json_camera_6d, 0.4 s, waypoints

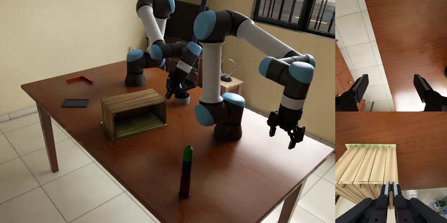R 7 -92 1570, -48 86 19, 51 45 -73, 6. L 429 105 1105, -4 87 50, -50 -45 74, 84. Camera 1638, 4 -87 -49
{"right": {"position": [0.007, -0.092, 1.570], "rotation": [0.716, 0.253, 0.650, 0.508, 0.450, -0.735], "gripper": 0.006}, "left": {"position": [0.429, 0.105, 1.105], "rotation": [-0.866, 0.217, -0.451, -0.499, -0.452, 0.739], "gripper": 0.084}}

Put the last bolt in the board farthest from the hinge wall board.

{"right": {"position": [0.008, -0.090, 1.571], "rotation": [0.717, 0.251, 0.650, 0.508, 0.450, -0.734], "gripper": 0.000}, "left": {"position": [0.429, 0.105, 1.105], "rotation": [-0.866, 0.220, -0.450, -0.499, -0.448, 0.742], "gripper": 0.084}}
